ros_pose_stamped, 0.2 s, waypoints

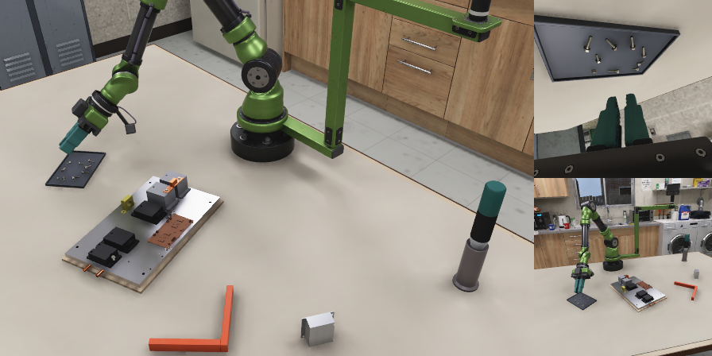R 427 -233 70, 73 -21 -65, 37 92 12, 11. Camera 781 890 757, -54 -60 -59, -74 67 0
pose: {position: {x: 0.4270, y: -0.2333, z: 0.0704}, orientation: {x: 0.196, y: 0.887, z: -0.023, w: 0.417}}
gripper: {position: 0.0111}

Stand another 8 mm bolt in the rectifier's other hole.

pose: {position: {x: 0.4222, y: -0.2539, z: 0.0479}, orientation: {x: 0.172, y: 0.879, z: -0.072, w: 0.439}}
